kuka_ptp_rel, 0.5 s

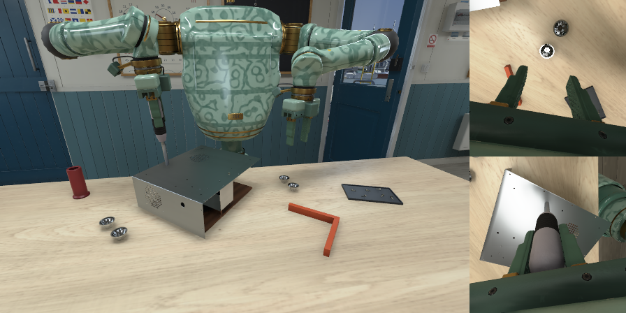R joints 84 58 -83 121 -124 113 -64, 370 -238 252, -15 6 -99, -99 0 15, 31. L joints 85 43 -99 121 106 -95 135, 368 158 176, -4 -2 -100, -47 88 0, 54. Torso joints 371. Base. Camera 981 -118 364, -93 13 -35, 14 99 -1

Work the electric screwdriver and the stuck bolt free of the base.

R: PTP_REL {A1 2.57, A2 -2.06, A3 -2.95, A4 -0.68, A5 -0.66, A6 1.34, A7 -10.08}
R: GRIP(0.2)
L: PTP_REL {A1 0.01, A2 -0.07, A3 0.00, A4 -0.09, A5 0.04, A6 -0.02, A7 -0.01}
